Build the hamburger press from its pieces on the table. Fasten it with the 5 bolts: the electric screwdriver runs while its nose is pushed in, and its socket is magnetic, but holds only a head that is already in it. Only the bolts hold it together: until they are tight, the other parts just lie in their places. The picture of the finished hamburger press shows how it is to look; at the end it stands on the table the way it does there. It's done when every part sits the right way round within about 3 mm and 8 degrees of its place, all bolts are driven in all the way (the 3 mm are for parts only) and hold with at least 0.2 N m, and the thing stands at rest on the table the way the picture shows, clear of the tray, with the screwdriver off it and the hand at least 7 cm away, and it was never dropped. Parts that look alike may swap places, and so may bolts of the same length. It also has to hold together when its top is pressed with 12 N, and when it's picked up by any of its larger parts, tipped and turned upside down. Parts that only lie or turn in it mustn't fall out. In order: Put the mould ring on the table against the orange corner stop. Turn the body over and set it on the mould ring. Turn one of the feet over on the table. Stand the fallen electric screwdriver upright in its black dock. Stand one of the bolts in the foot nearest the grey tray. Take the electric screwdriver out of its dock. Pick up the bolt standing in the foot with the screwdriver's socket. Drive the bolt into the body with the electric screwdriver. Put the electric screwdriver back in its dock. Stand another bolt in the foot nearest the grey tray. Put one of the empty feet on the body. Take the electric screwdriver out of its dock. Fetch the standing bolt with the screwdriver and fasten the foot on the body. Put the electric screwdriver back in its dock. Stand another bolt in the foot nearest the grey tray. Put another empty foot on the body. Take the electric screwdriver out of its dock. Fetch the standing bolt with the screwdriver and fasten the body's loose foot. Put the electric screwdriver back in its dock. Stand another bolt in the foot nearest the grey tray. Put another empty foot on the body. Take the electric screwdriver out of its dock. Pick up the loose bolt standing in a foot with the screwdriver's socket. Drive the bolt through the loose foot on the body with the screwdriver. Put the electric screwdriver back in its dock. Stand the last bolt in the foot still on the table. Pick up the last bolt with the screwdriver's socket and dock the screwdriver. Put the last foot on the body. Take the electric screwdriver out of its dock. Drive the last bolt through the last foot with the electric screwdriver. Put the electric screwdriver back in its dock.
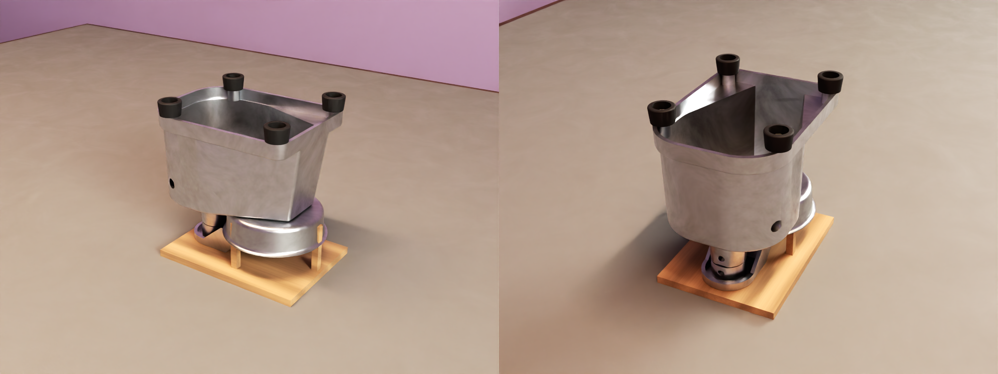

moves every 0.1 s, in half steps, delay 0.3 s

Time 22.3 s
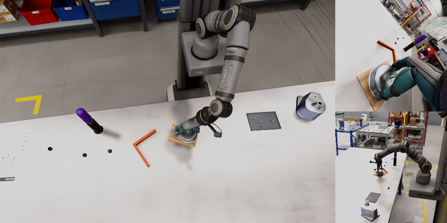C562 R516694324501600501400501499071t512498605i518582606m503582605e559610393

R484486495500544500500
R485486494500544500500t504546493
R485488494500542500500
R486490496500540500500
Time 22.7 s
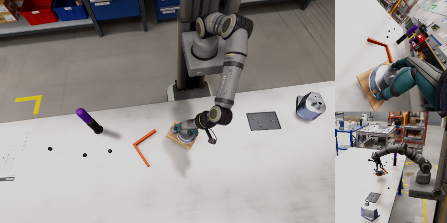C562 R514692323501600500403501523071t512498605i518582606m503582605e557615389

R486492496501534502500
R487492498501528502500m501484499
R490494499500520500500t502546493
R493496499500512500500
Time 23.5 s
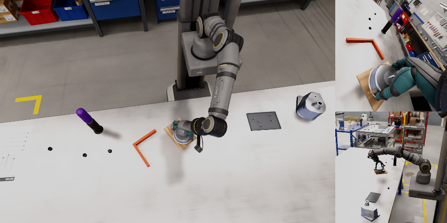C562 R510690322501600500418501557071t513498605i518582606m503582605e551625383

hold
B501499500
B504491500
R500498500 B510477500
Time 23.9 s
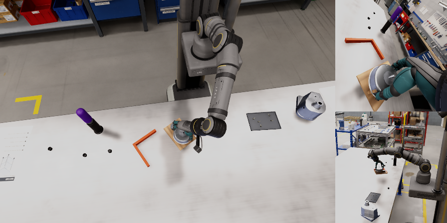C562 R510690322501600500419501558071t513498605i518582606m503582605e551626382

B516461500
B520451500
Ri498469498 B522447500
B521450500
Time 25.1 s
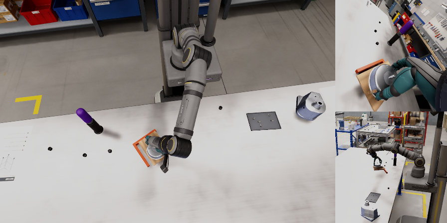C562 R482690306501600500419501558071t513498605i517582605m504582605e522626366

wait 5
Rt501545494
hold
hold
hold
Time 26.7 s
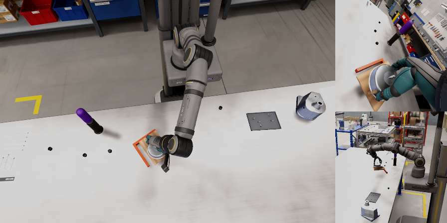C562 R482690306501600500419501558071t512498605i517581605m504582605e523626366

R500504500
R500514500
R500530500
R500548500500498500500t504545494
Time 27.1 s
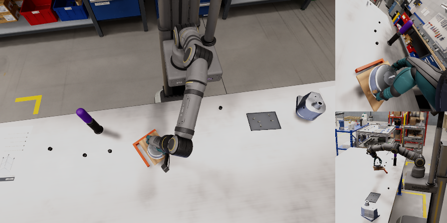C562 R482690306501600500419501558071t512498605i517581605m504582606e523626366

R500558500
R500554500
R500540500
R500522500
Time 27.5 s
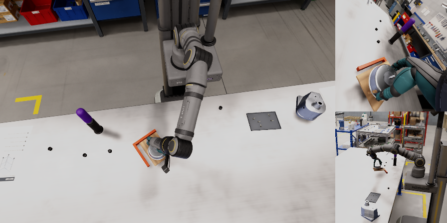C562 R482695306501600500418501558071t513498605i517581605m504582606e523627366

hold
hold
Rt502546494
hold
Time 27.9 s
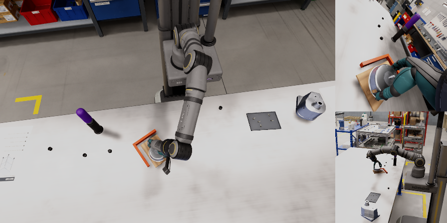C562 R482702306501600500418501558071t513498605i517581605m504582606e523631365

hold
hold
Rm500484499
hold
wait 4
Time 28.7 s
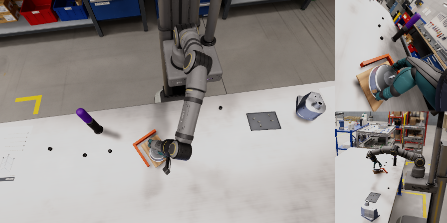C562 R482702306501600500418501557071t513498605i517581605m503581606e523631365

Rt501546494m502484499
hold
hold
hold
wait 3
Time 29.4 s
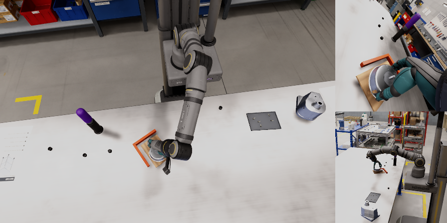C562 R482702306501600500418501557071t512497605i517581605m503581606e523631365

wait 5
Rt503546494
hold
R496500500m501484499
R491500500502500499500
R484502500
R479504500504500498500
R478504501
R479504500504500498500
R482504501
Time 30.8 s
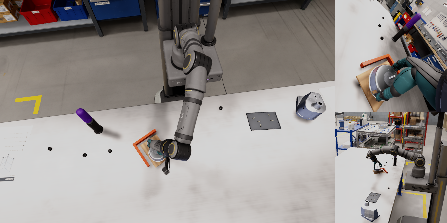C562 R481702306501600500418501557071t512497605i517581605m503581606e522631364

hold
R489500501
R492498502
R492498502
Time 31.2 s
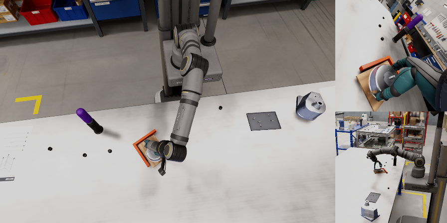C562 R478703306502600502418500557071t512497605i517581605m503581606e520633364

R492498502
R492500502
hold
R496502500i500469499
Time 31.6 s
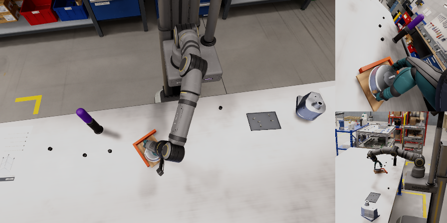C562 R477703306502600502418501558071t512497605i517581605m503581606e519634363

R497504499
hold
hold
hold
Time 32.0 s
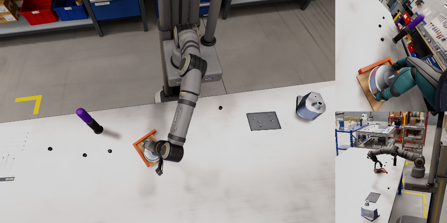C562 R476704306502600502418501558071t513497605i517581605m503581606e519634363

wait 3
R497502499
Rt502531499i499480500m500490499
Rt500507501i500495501m500498500
Rt500499500i500501500m500501500
Rt500499500i501502500m501502500
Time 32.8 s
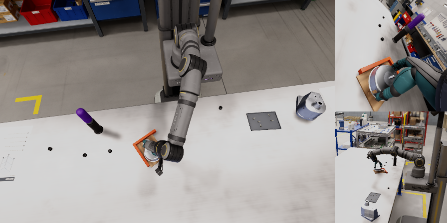C562 R476704306502600502419501558071t513497605i517581606m503581606e518634363

Rt501499500i500502500m501502500
Rt501499500i500502500m500503500
Rt501497499i500505499m500505500
Rt501496499m500505500
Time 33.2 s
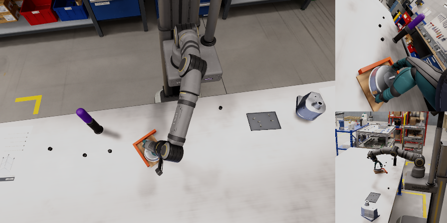C562 R476704306502600502418500558076t512494604i517583605m503583606e518634363

R500500500
Rt500498500i500502500
hold
hold
hold
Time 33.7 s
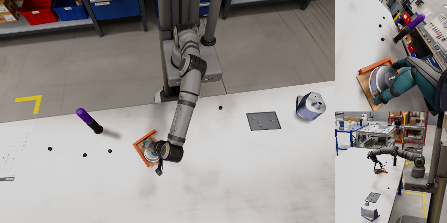C562 R476704306502600502418500558081t513490603i518588604m503589606e518634363

hold
R500496500
R499480503
R499464503
R499446503
R500440500
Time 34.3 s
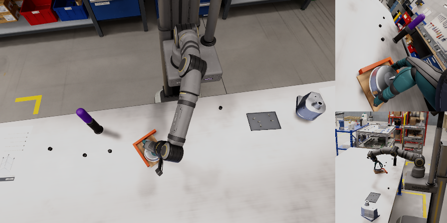C562 R476704306502600502418500558081t513489603i517587605m503589606e518634363

R500444500
R499456498
hold
hold
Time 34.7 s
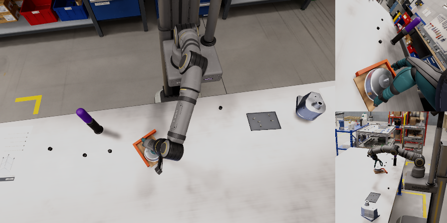C562 R476698306502600502418500558081t513489603i517587605m503589606e519631364

R498496501
hold
hold
hold
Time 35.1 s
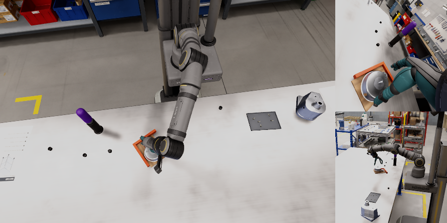C562 R476692306502600502418500557081t513489603i517587605m503589606e519629365

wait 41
Rm500501500
Rm500499500
Ri499502499m500484498
Ri497502499m500459485
Ri496502499m501454468
Rm502465463
Ri498502499m502485473
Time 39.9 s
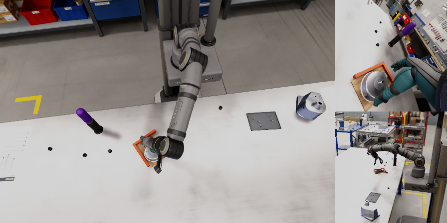C562 R476692306502600502418500558081t513490603i517587605m503580605e519628365

Rm501496488
Rm500499494
Rm500500496
hold
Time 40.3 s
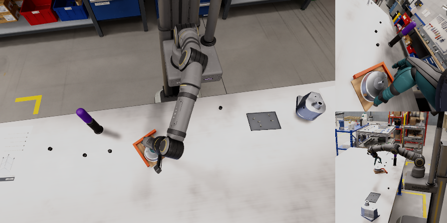C562 R476692306502600502418500558061t513490603i513588604m505537567e519628365

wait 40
R503486501
R505466502500498500500i500499500
R524442503502490499500t500506501i500494501
R548428504505480497500t500511501i500489501
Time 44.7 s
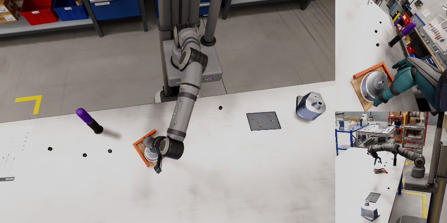C562 R476692306502600502418500558060t513489603i513588604m505537562e519628365

R570428508507470496500t500512501i500490500
R578442510507466496500t500513500
R575456512507470496500t500511500i500493499
R562468510505476497500t500507500i500497500
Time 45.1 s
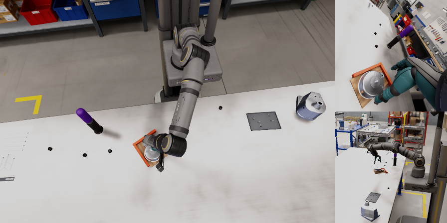C562 R478685306502600503416500554051t513495604i513580606m505537562e521624367

R545478508t501520498i501481498m500500498
R524486503502492499500t503534491i503467491m500500497
R510494501t503539486i504462485
Rt499487502i499513502m500500501
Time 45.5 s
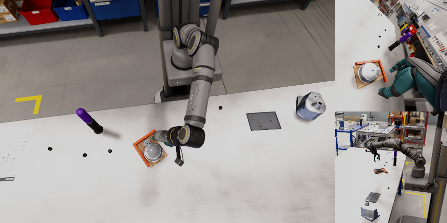C562 R490677308503600507408500539033t513508604i513571606m505537562e527616372

hold
Ri497524505m500500502
hold
Rm500500501 B500502500
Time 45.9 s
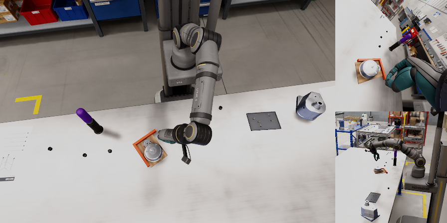C562 R493675308503600508407500536000t514534600i516544600m505537560e529615373

B499506500
B498513500
B496520500
B495526500
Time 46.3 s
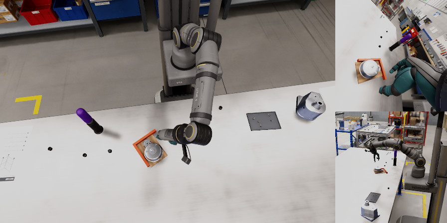C562 R494675308504600508407500536029t513510605i513568605m505537562e529615373

B494532500
B494539500
B493545500
B491551500
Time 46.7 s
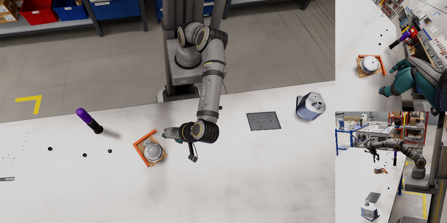C562 R500675310504600508407500536030t512510605i513568605m505537562e536615376

B490556500
B489561500
B489565500
B488568500
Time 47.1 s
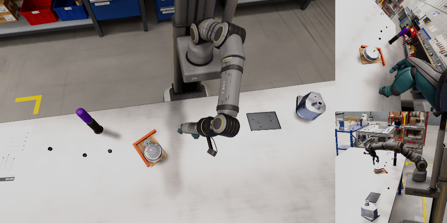C562 R517675315504600508407500536030t512510605i513568605m505537562e552615380

B488572500
B487575500
B487577500
B486578501
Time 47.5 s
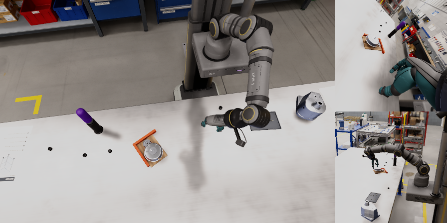C562 R541675322504600508407500536030t512510605i513568605m505537562e577615388

B486579501
B486580500
B487580500
B487579500
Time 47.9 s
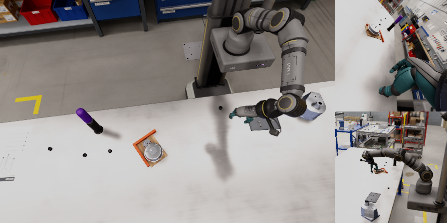C562 R571675331503600508407500536030t512510605i513568605m505537562e606615396

B487577500
R498500501 B487575500
B487573500
B488570500
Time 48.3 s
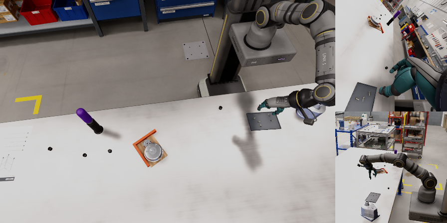C562 R602675340503600508407500536030t512510605i513568605m505537562e637615405

B489567500
B489562500
B490557500
B491552500
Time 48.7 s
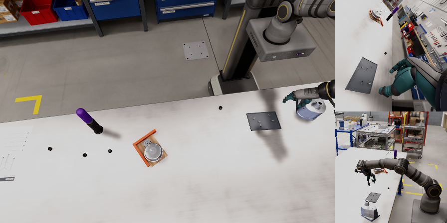C562 R630675349503600508407500536030t512510605i513568605m505537562e665615414

B492547500
B493542500
B494535500
B495529500
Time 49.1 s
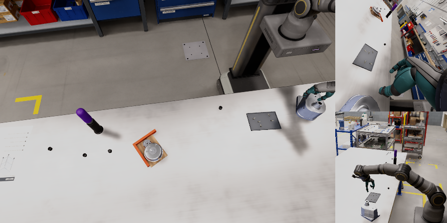C562 R653675355503600508407500536030t512510605i513568605m505537562e688615420

B496522500
B497515500
B498508500
hold
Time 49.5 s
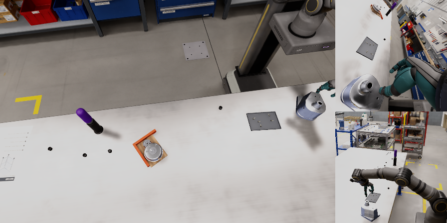C562 R667675359503600508407500536030t512510605i513568605m505537562e702615425

hold
hold
hold
hold
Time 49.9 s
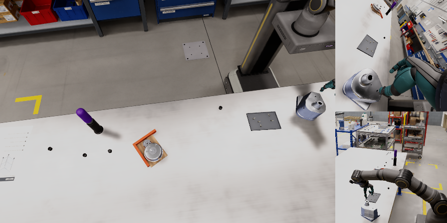C562 R671675361503600508407500536030t512510605i513568605m505537562e706615426

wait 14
R499498498
R497488490
R493486479
R490512469
R488544465
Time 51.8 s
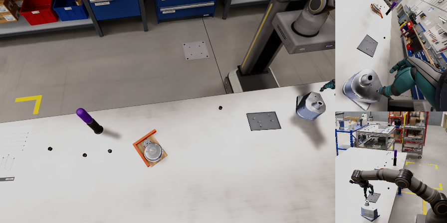C562 R671675361503600508407500536030t512510605i513568605m505537562e706615426

R489562472
R492560481
R496540493500498500500
hold
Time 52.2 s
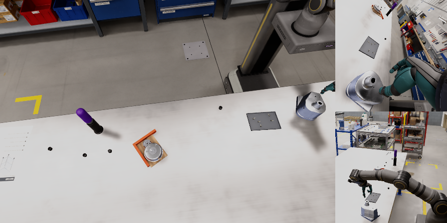C562 R670676357503600508407500536030t513510605i513568605m505537562e704619423

hold
R500500500500500500500
hold
hold
